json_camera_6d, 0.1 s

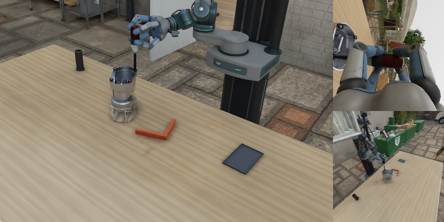R -130 -306 1464, -82 35 -45, -42 -91 6, 43, tips 0 -30 155, 28 0 155, 0 32 155, -33 0 156. Base. Camera 888, 3 -84 -54
{"arm": {"position": [-0.130, -0.306, 1.464], "rotation": [0.387, -0.234, -0.892, -0.420, -0.906, 0.055], "gripper": 0.043, "thumb": [0.000, -0.030, 0.155], "index": [0.028, 0.000, 0.155], "middle": [0.000, 0.032, 0.155], "ring": [-0.033, 0.000, 0.156]}, "base": [0.000, 0.000, 0.000]}

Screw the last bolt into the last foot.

{"arm": {"position": [-0.131, -0.302, 1.467], "rotation": [0.383, -0.232, -0.894, -0.418, -0.907, 0.056], "gripper": 0.028, "thumb": [-0.001, -0.007, 0.144], "index": [0.007, -0.012, 0.145], "middle": [-0.012, 0.010, 0.145], "ring": [0.007, -0.010, 0.132]}, "base": [0.000, 0.000, 0.000]}
